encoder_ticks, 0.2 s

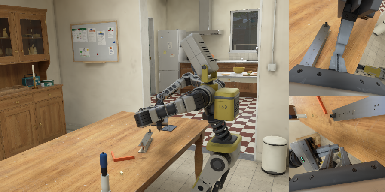R joints 99 31 -117 99 -38 46 12, 379 2 923, -29 62 -73, 31 -66 -69, 23. L joints 73 49 -95 129 -127 43 25, 369 24 904, 29 -62 -73, -91 -42 0, 2. Torso joints 403. Base. Camera -454 1612 1481, 50 -85 -19, -87 -50 -4
3174,2401,712,3178,1612,2569,2187,23,2878,2607,969,3521,603,2534,2332,2,403,0,0,2048

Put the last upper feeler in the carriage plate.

3172,2400,711,3178,1610,2566,2188,23,2878,2608,970,3521,603,2534,2332,0,403,0,0,2048
